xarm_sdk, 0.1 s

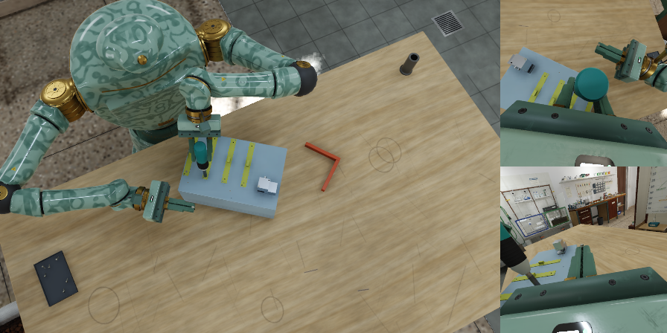R 551 -35 227, 58 82 -3, 82 -58 -1, 2. L 449 52 297, 55 -28 -78, -41 -91 4, 33. Base. Camera 864 8 1384, -29 13 -95, 43 90 0
right.set_servo_cartesian([550.6, -35.0, 227.2, -168.2, -88.1, 43.1])
right.set_gripper_position(14)
left.set_servo_cartesian([449.0, 51.9, 296.5, 177.3, -38.2, -22.4])
left.set_gripper_position(256)
base.move(0.0, 0.0, 0.0)

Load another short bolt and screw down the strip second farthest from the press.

right.set_servo_cartesian([550.9, -34.8, 227.0, -168.1, -88.1, 42.9])
right.set_gripper_position(0)
left.set_servo_cartesian([449.2, 51.9, 294.7, 176.8, -37.4, -22.0])
left.set_gripper_position(8)
